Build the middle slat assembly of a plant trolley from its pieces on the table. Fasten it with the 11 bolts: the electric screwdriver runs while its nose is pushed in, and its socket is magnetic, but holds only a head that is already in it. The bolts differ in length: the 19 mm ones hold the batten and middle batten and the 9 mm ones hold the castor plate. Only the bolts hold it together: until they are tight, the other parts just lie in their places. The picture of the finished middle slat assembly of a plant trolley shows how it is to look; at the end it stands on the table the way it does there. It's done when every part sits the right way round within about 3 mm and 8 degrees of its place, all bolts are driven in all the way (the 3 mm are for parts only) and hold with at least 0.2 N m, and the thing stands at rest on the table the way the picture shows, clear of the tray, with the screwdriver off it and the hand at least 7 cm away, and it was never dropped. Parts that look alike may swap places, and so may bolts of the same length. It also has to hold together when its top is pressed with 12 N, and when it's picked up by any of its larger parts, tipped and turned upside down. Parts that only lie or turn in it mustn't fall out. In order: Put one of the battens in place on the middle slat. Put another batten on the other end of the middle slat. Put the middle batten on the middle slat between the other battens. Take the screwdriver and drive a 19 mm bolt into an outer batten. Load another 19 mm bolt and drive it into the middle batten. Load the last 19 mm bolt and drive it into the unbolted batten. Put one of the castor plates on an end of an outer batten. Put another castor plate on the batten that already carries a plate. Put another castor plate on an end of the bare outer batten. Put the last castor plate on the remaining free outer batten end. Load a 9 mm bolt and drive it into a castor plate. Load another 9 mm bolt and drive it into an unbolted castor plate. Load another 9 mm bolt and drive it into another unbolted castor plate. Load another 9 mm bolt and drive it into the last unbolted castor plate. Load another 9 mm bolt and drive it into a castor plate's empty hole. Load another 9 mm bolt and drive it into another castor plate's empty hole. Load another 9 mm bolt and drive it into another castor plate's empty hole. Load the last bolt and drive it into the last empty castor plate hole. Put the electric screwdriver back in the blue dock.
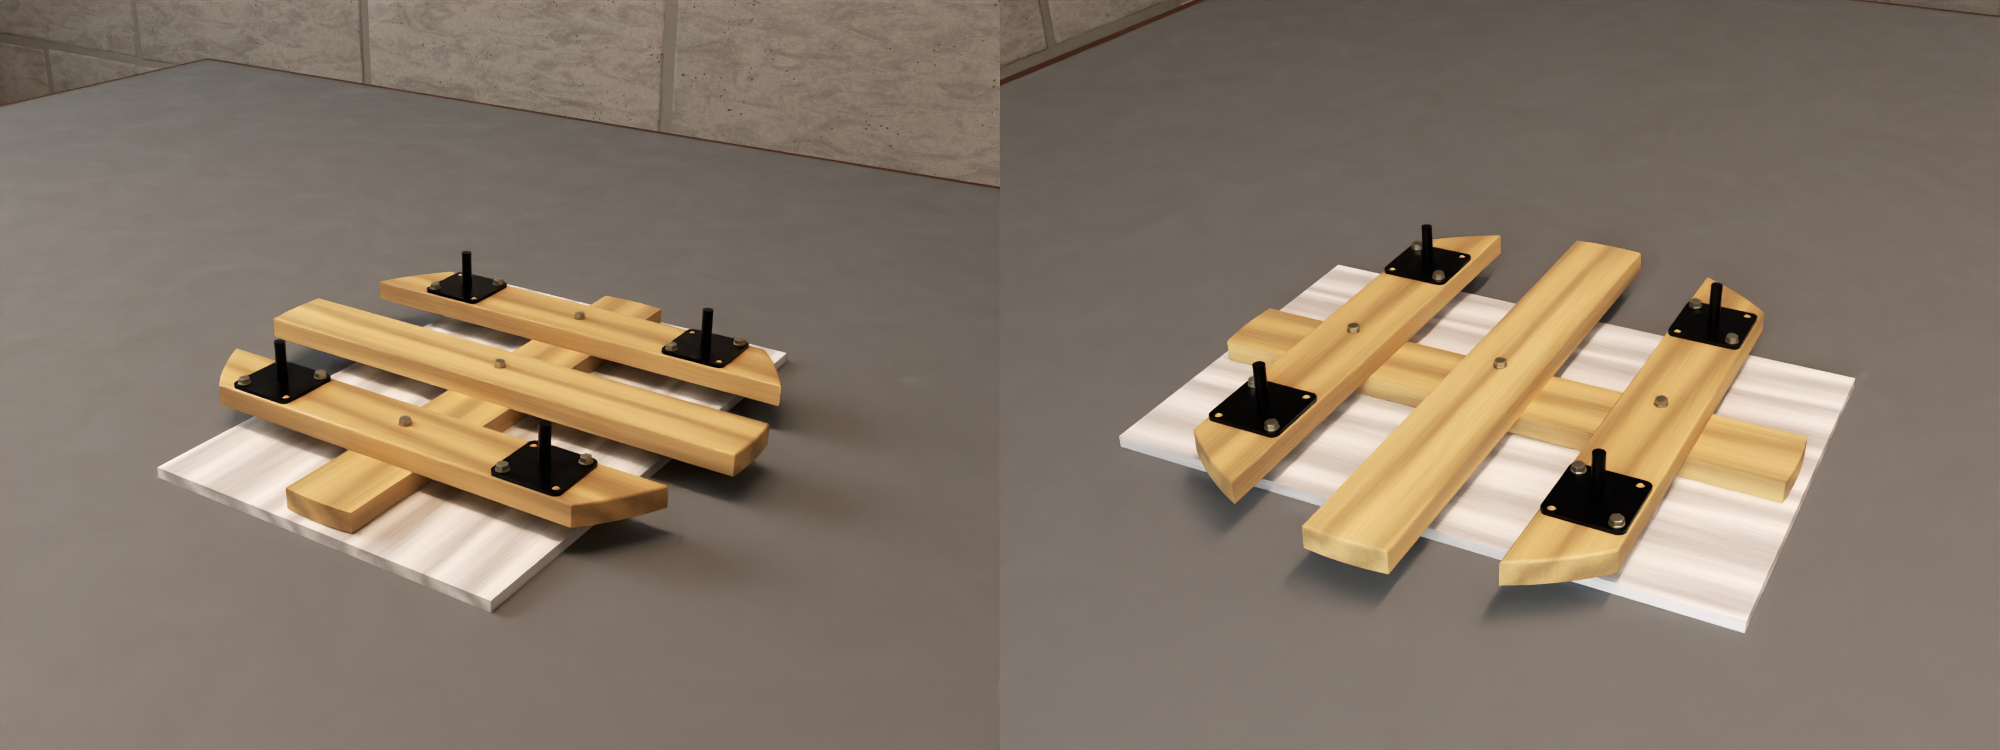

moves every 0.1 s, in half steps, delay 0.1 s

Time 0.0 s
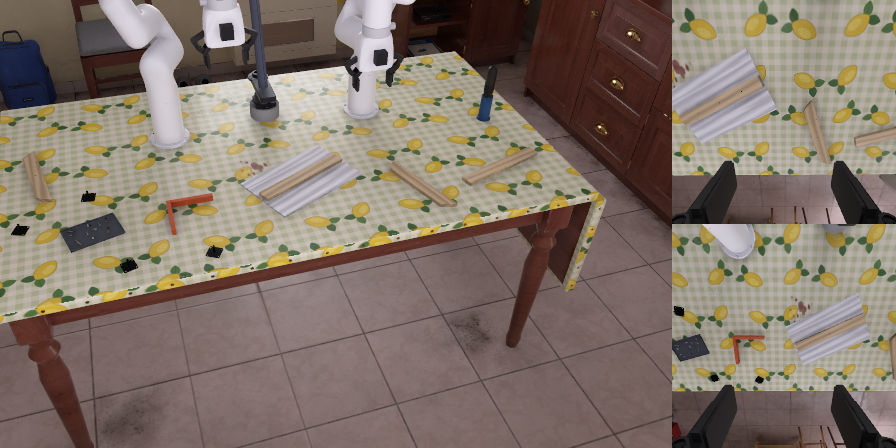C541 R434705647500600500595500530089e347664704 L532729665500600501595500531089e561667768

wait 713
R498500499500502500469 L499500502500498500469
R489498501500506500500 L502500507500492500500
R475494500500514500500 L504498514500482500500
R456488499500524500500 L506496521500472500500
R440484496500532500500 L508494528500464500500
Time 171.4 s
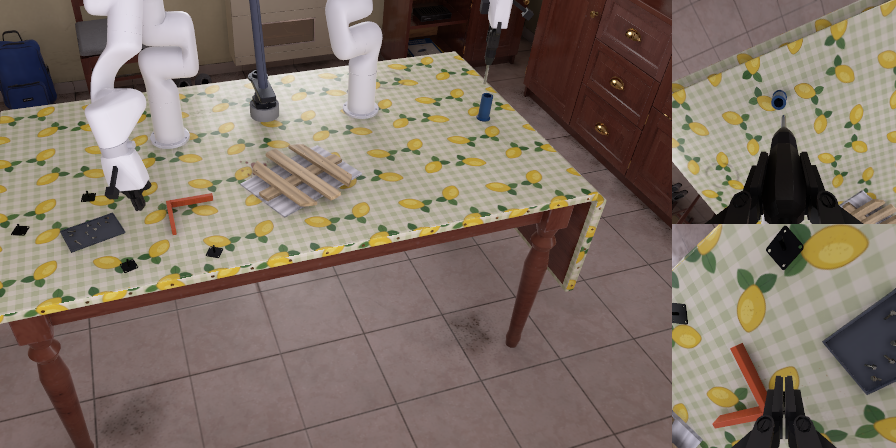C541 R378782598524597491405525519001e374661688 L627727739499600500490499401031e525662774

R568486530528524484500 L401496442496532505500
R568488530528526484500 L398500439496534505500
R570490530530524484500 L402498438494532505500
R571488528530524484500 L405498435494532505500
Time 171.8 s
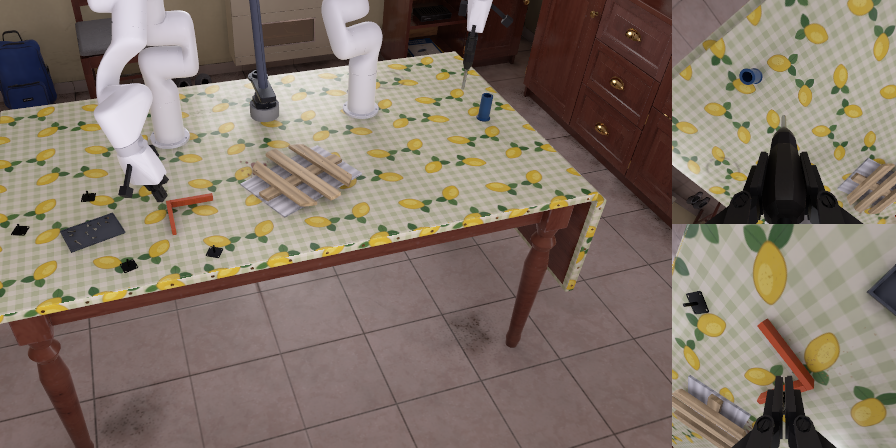C541 R392779604535594504414530541001e374661688 L607727727496600497468496405031e517667784

R567486527529522486500 L408498433494532505500
R564488528531524489500 L406500431494534505500
R565486527533522489500 L409500436495532503500
R568488532533520489500 L408500433495530503500
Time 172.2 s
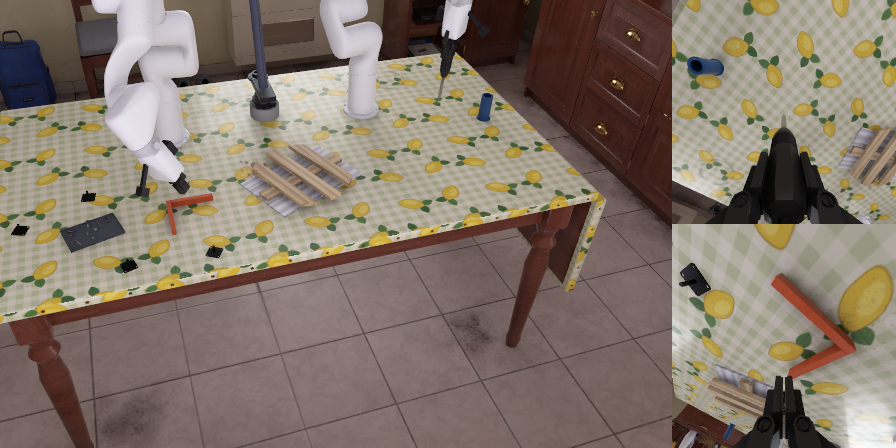C541 R406776610544588517425526560001e376662686 L588727714493600495447492415031e515670790

R568488532535520490500 L401500434495532503500e513512527
R565490527534520492500 L404498439492532504500
R565490527534520492500 L406496439492532504500
R566490529533518494500 L409498436492530504500
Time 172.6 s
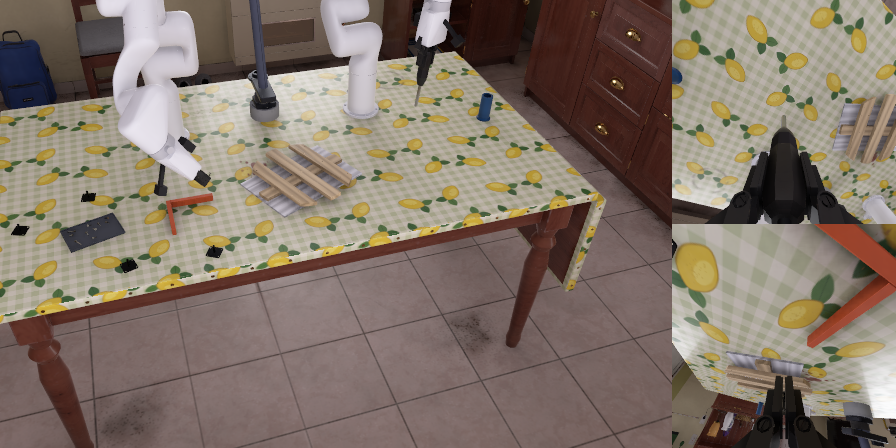C541 R418774615552581528435516574001e377663684 L571727703491599494432489428031e517672794

R564492530528516496500 L407498435493530502500
R560494529524512497500 L404498437491532503500
R544498526513506498500 L408498438491532503500
R528498519 L410502439491530501500
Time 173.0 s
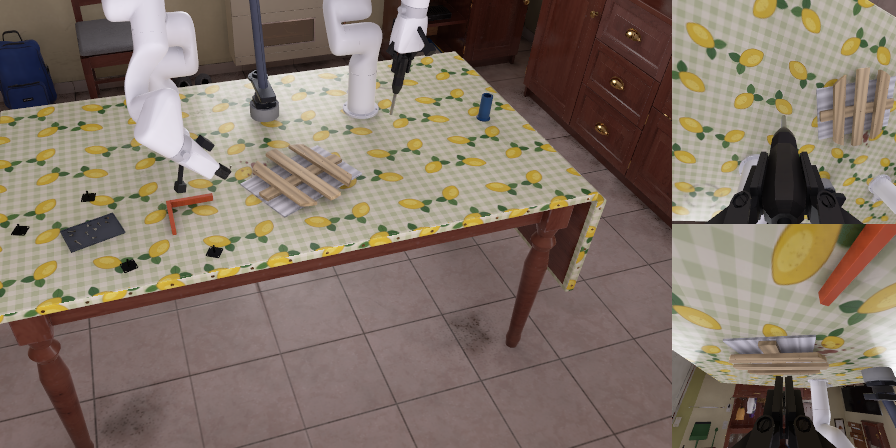C541 R431772621558572538444501583001e380664681 L551727690487599491418485445031e521671794

R513498510 L411500437491530501500
R508500507500500500500 L408496434491532501500
L410498434491532501500
R502500501 L412498439489530501500
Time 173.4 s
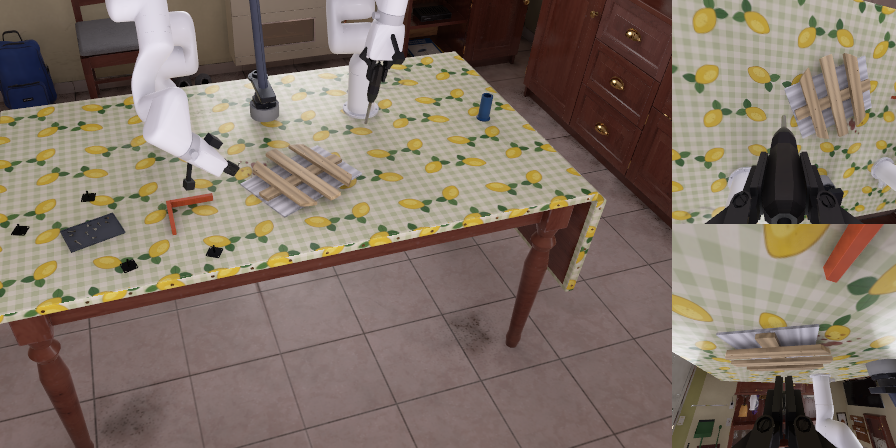C541 R435772624558571539444500583001e380663682 L533727677484598489408481466031e526668789

L406494437489530503500
R500500500 L398492437489532501500
L399492435489530501500
L401494436489530501500
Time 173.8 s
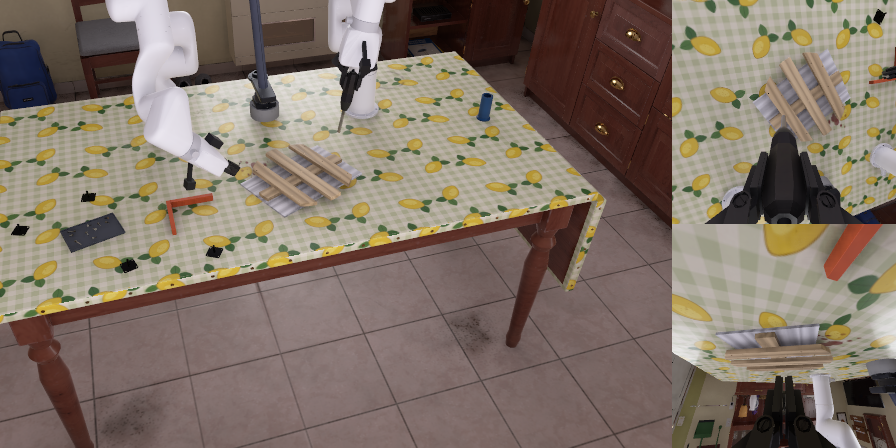C541 R436772624558571539444500583001e380663682 L513727664481597487403479488031e529663779

L404496432489530501500
L403498434489532501500
L407498435487530500500
L405496435487530500500
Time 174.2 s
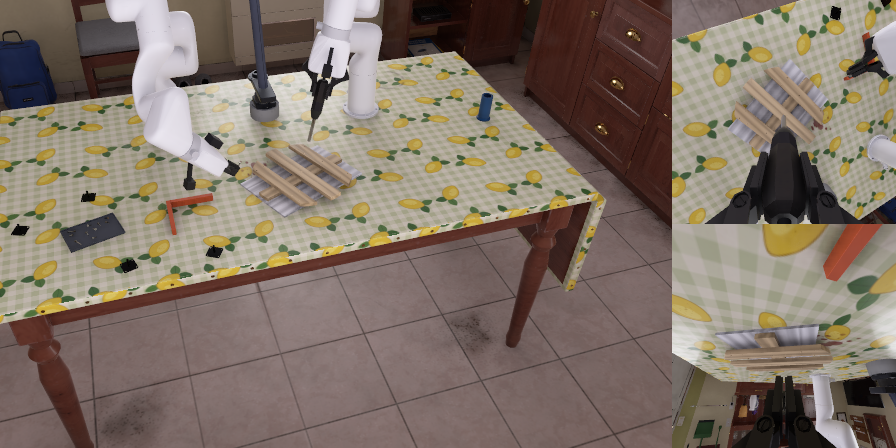C541 R436772624558571539444500583001e380663682 L491727650477596485403479514031e529660761

L407496435487530500500
L411498437487528500500
L414498440487528500500
L415498442487528500500
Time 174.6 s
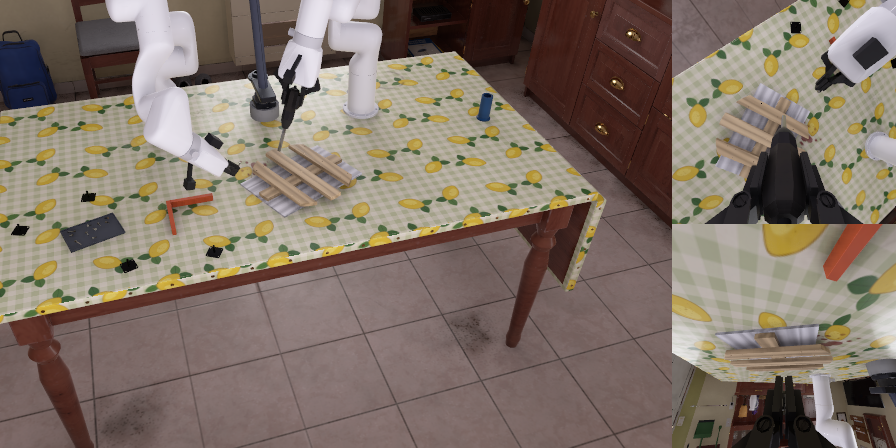C541 R436772624558571539444500583001e380663682 L474727639475595483407481533031e526660749

L429506451489522501500
L447516462492516500500
L468520475496508501500
L483516486
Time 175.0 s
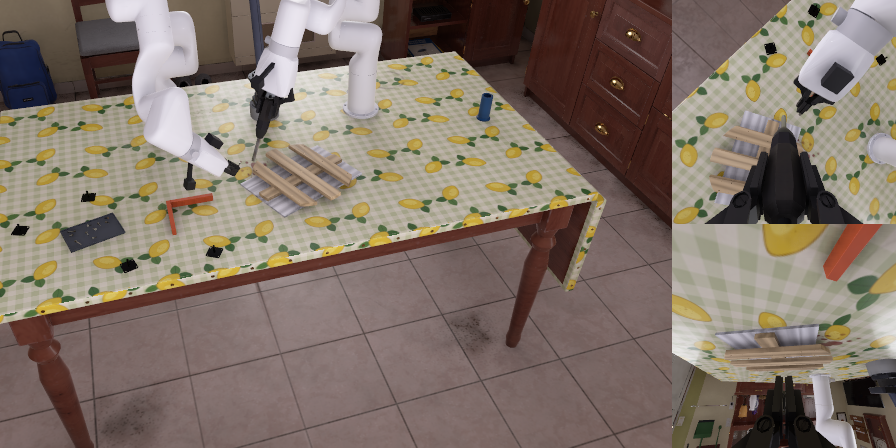C541 R436772624558571539444500583001e380663682 L459729629472594481414484548031e523662736

L494512494
L496508499
hold
hold
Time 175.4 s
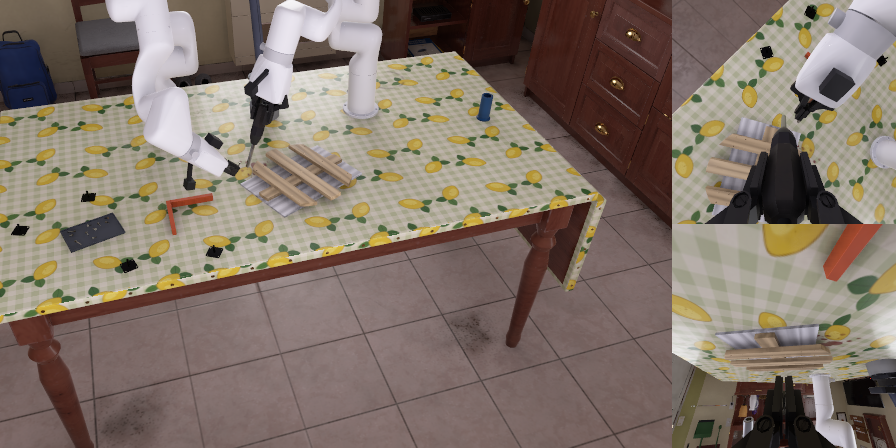C541 R436772624558571539444500583001e380663682 L456732627472594481415484550031e522663733

hold
hold
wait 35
R503500499500502500500
R506500495499506497500
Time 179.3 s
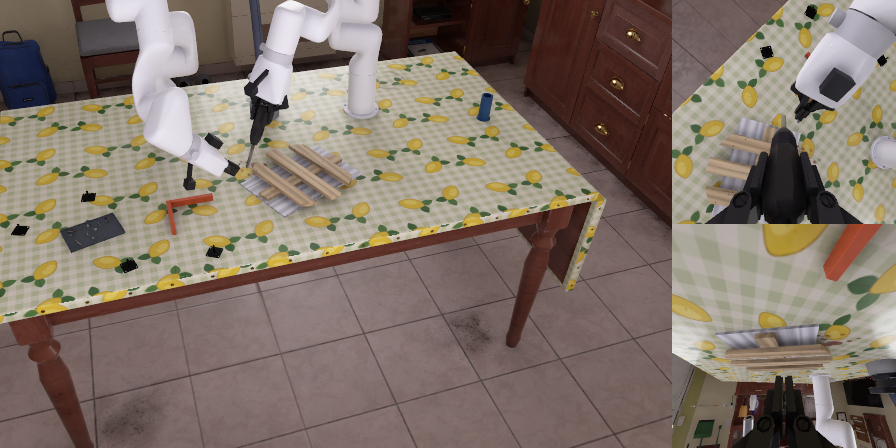C541 R436772624558571539444500583001e380663682 L457732627472594481415484550031e522663733

R509500490497514497500
R514500483495522496500
R519498479493528496500
R519498481491526495500
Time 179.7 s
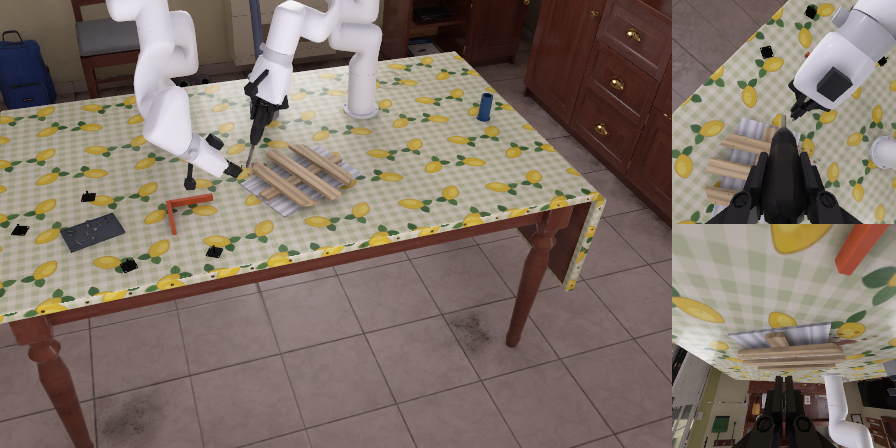C541 R438772621564570531454503589001e380663683 L457732627472594481415484550031e522663733

R514498483493522496500
R508500488495516496500
R507500492497510497500
hold
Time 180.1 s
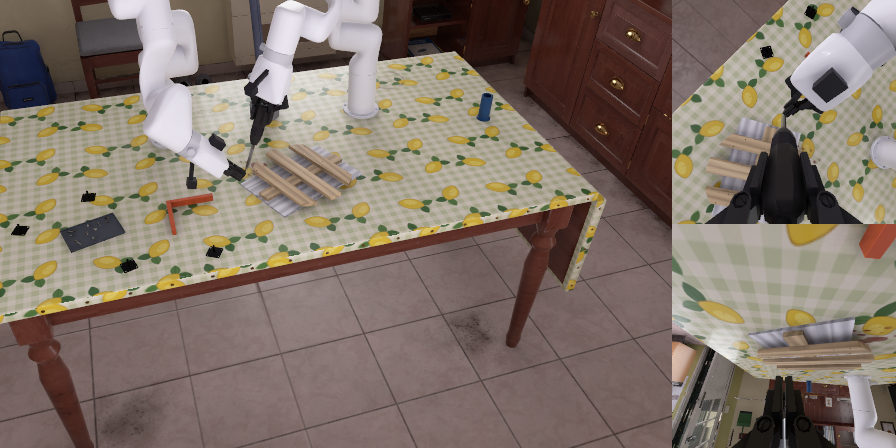C541 R441772618569570518467508594001e379662686 L457732627472594481415484550031e522663733

R503498499500502500500
R501496498500502500500
R503494499
R500496500
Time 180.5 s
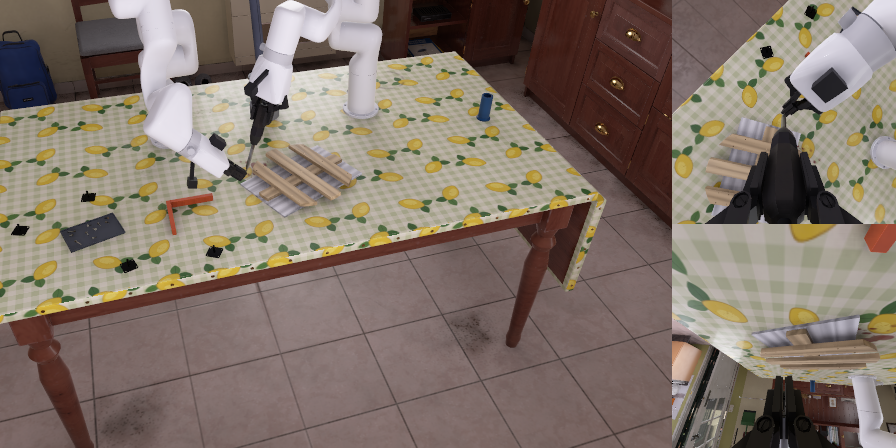C541 R441771618570569517469508595001e379662687 L457732627472594481415484550031e522663733

R500496500
R500496500
R502496501
hold
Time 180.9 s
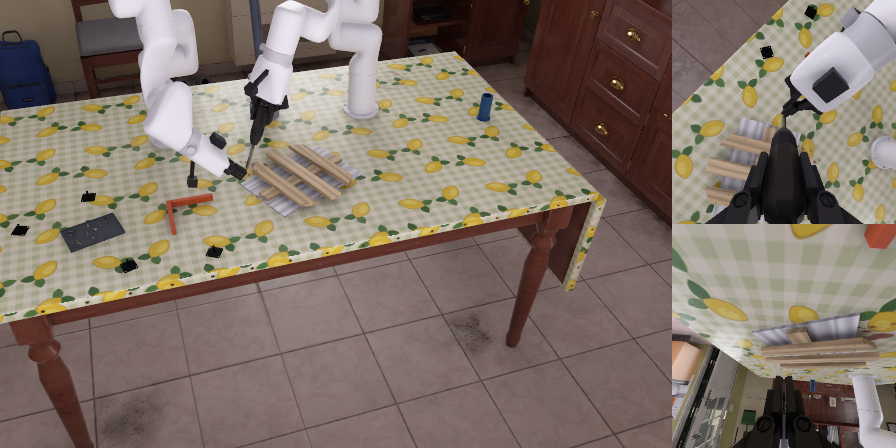C541 R441771618570569517469508595001e379662687 L457732627472594481415484550031e522663733

hold
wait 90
R500500500500500500514
R500500500500500500503
R496500499
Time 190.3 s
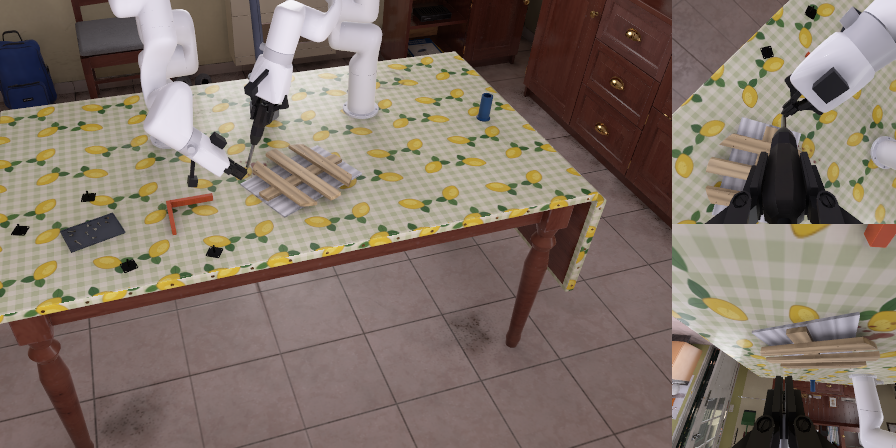C541 R441770618570569517469508595003e379662688 L457732627472594481415485550031e522663733

R483498495
R462498488499500502500
R438498478500502506500
R420500475502502515500 L503498503
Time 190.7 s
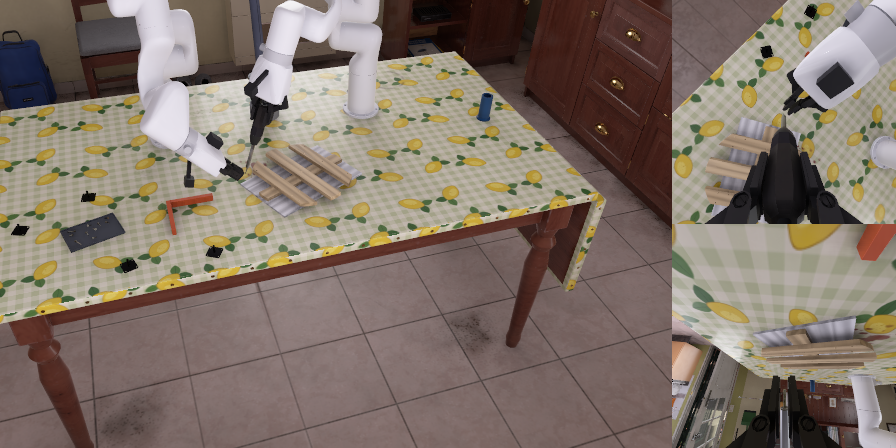C541 R438770617570570517469508595008e378662688 L456732627472594481415484550031e522663733

R406506471504504528500 L510500509501500498500
R404512472503506537500 L523502522502500494500
R406514473502506540500 L540506540505500491500
R398514470502508540500 L557508558507500490500
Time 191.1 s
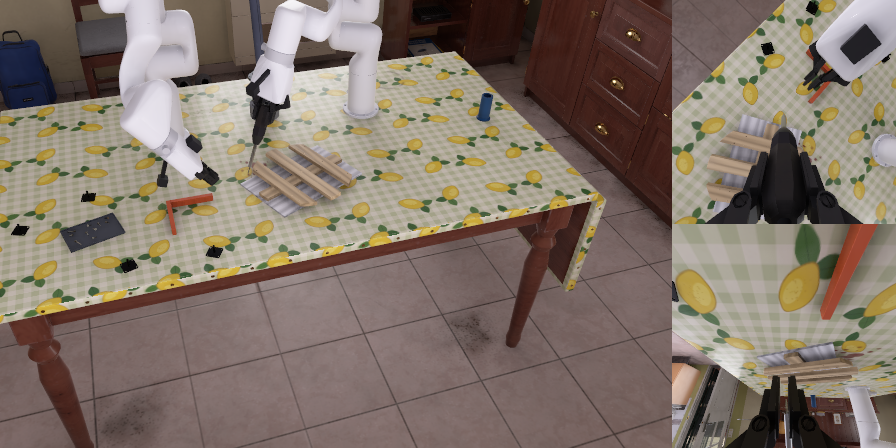C541 R420771612558580516471502596008e376661688 L459733629473595482414486550031e523663735

R393516473502508540500 L573512569510500487500
R386522475500508542500 L580512573511500485500
R391520472498508541500 L584512574512500483500
R393518473498508541500 L584514572512500483500
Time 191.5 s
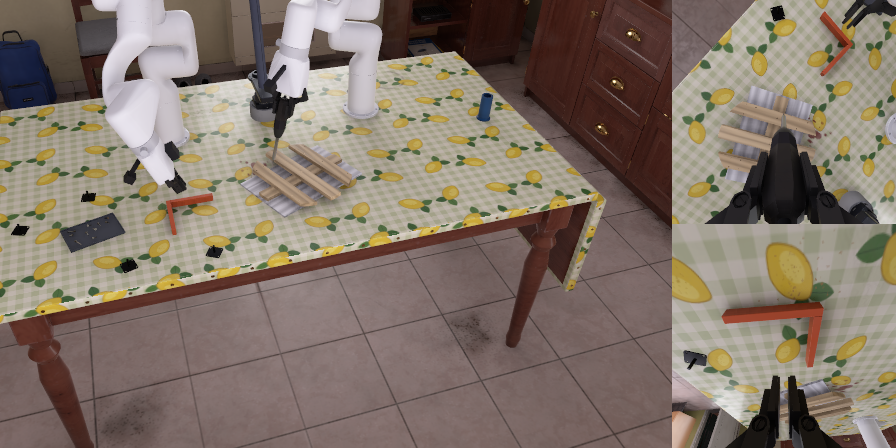C541 R398775606534593514477494597008e375662687 L472735642482598487413490549031e526660747

R389518472498508541500 L585514570512500483500
R387516471498508541500 L583516570511500485500
R392516471496510541500 L576522566511500485500
R396510465494510540500 L562530555510500487500
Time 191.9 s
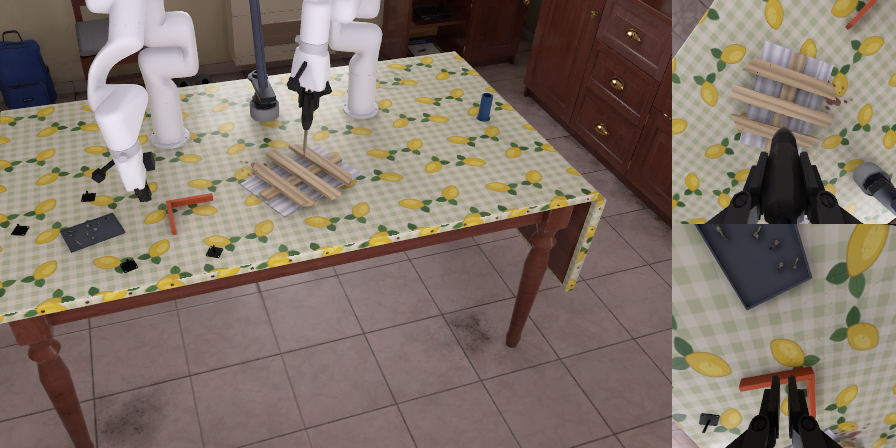C541 R373779599504599511487490599008e375663683 L491739659494600495412497548031e528660763

R397512468494508540500 L539542537
R394514471492508539500 L519546521503500497500
R391516474492508539500 L503538511
R391514474490510539500 L497522503
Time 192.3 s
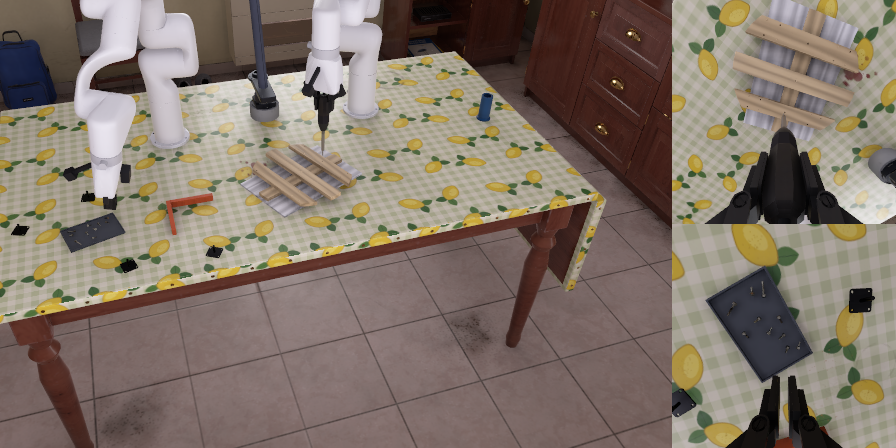C541 R354781594481598507495492600008e375664678 L498746665499600500412499548031e529660765

R396516472490508539500 L496510499
R406524473491506535500 L499508502
R433536479494504527500
R459542485495502517500
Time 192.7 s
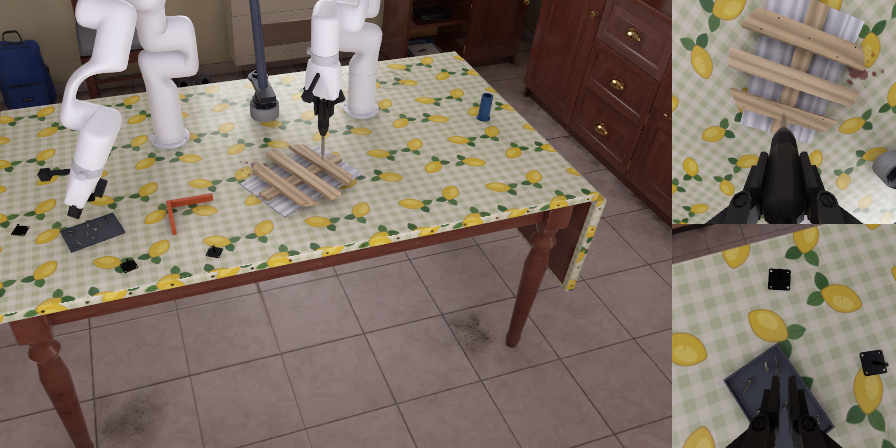C541 R332785588457590504503497600008e376668670 L498750666499600500412500548031e529660765

R482538492
R494528498497500503500
R500518500
R502512501
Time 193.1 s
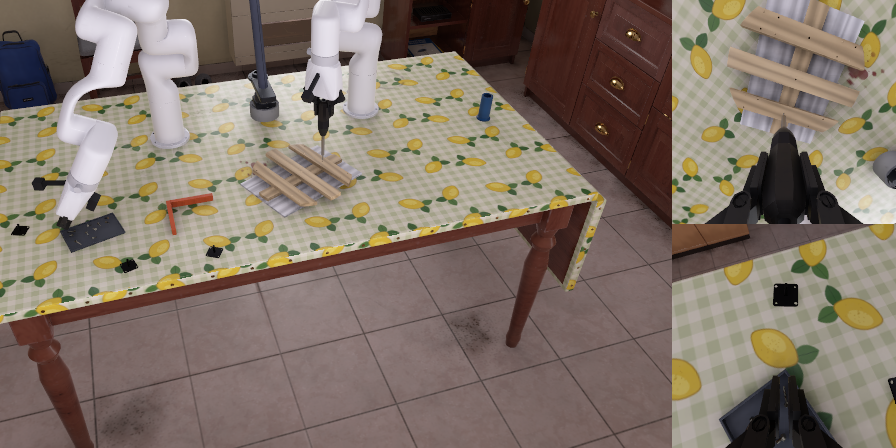C541 R326792586450587502504500600008e378673663 L498750666499600500412500548031e529660765

hold
hold
R500500500
hold
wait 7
